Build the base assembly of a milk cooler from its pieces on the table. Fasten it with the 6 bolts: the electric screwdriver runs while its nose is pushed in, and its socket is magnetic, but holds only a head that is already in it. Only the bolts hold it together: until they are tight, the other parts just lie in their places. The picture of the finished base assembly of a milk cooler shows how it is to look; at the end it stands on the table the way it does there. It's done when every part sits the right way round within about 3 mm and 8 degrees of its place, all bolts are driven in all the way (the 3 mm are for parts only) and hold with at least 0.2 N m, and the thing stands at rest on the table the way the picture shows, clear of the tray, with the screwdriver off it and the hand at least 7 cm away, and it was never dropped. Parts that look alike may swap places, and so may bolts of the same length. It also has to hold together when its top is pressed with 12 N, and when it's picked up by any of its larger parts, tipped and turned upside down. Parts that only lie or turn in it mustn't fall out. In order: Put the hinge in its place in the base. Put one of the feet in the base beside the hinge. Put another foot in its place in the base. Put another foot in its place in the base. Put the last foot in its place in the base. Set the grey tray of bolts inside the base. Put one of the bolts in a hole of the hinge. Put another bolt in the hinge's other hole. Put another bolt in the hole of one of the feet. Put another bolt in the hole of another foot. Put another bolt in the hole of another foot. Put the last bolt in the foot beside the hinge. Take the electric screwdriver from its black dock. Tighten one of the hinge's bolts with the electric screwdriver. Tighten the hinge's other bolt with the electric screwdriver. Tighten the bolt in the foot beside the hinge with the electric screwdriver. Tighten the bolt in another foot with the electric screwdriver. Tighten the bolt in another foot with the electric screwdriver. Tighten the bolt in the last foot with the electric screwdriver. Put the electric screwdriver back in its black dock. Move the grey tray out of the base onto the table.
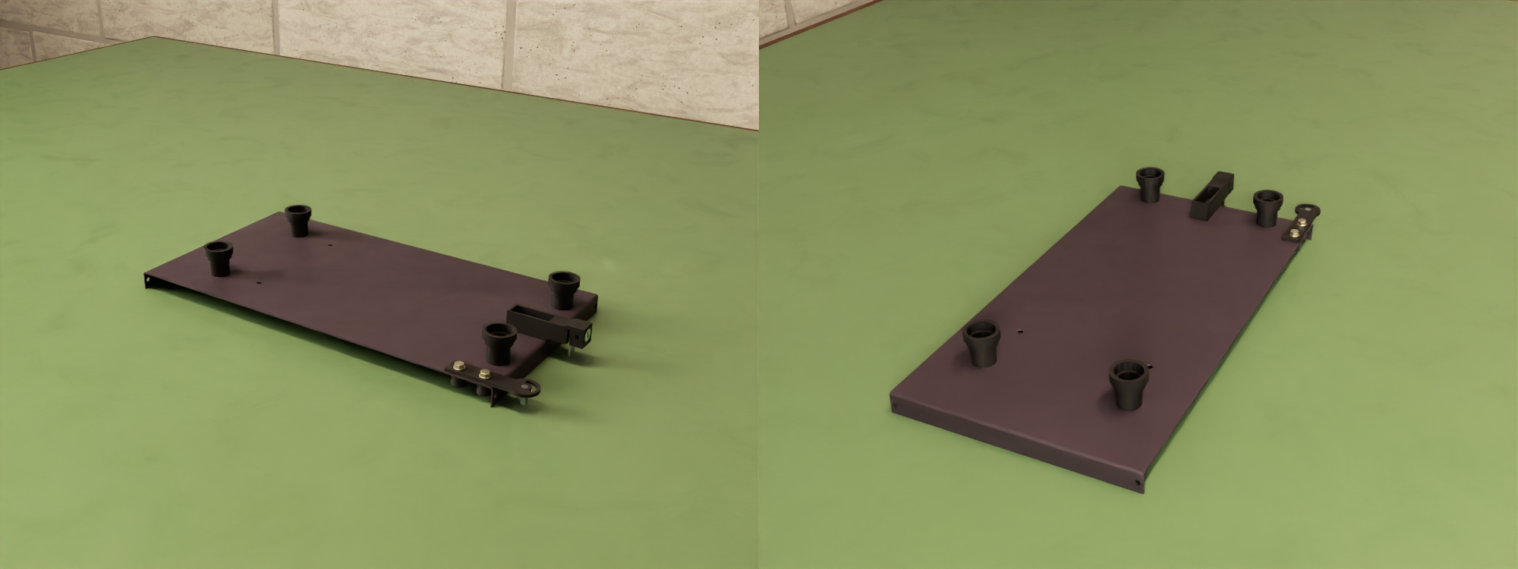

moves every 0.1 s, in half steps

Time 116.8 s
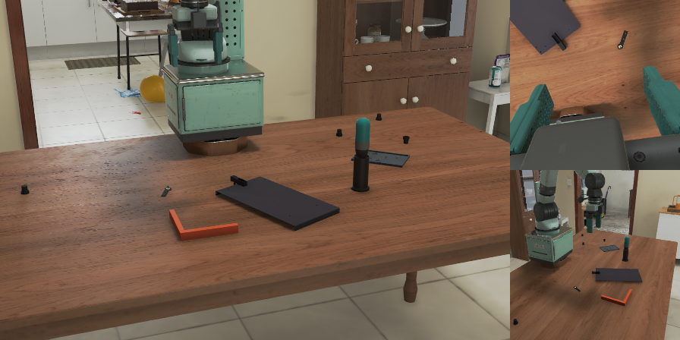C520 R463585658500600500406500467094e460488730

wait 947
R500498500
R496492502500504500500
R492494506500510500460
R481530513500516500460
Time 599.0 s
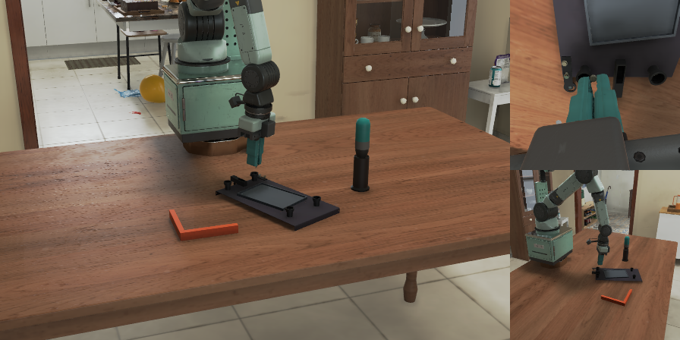C520 R496654676494600505442500419006e482518691

R493506518485480474500
R494508513486480473500
R494510513486482473500
R495512512486482473500
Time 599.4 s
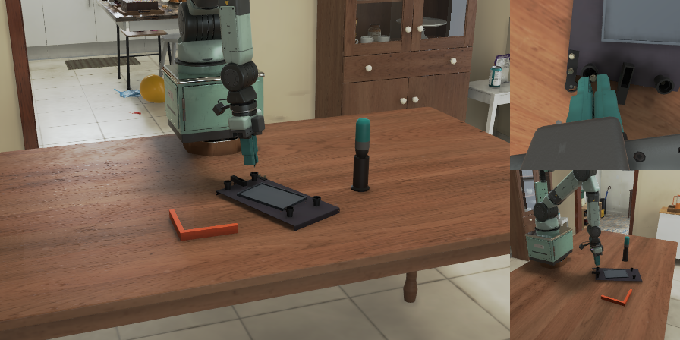C520 R495656680514599494454501411006e480517691

R498514509488482474500e494522479
R496514505491484477500
R497514503494488482500
R499514502
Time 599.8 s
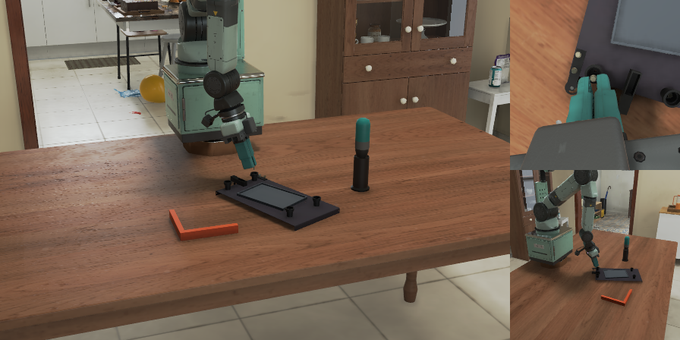C520 R494658681531594490465501406006e477521686

R500512500500498497500
R500506500
R500502500
hold
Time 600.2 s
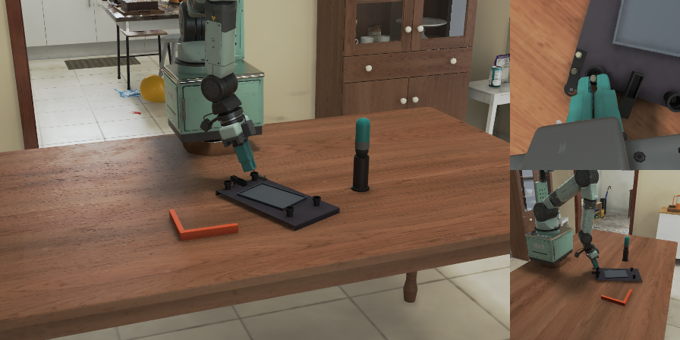C520 R494660681533594490466502406006e477523685

hold
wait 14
R500502500
R500504500
R501506498
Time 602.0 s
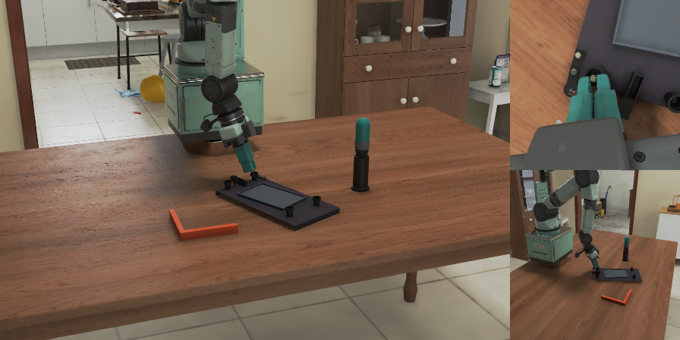C520 R494661681532594490466502406006e477524685

R501506498
hold
R498502499
R498502499
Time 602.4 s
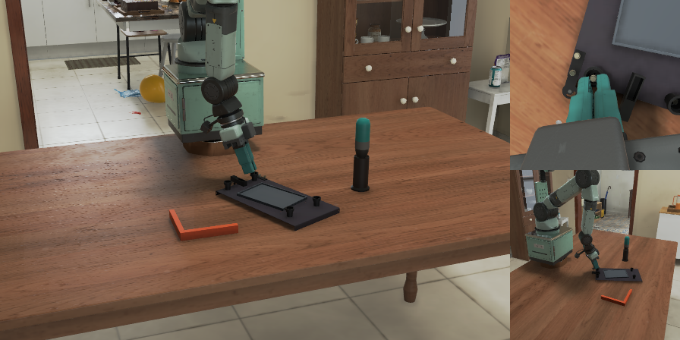C520 R494662681532594490466502406006e478525684

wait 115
R500500500500500500514
R500500500500500500505
hold
hold
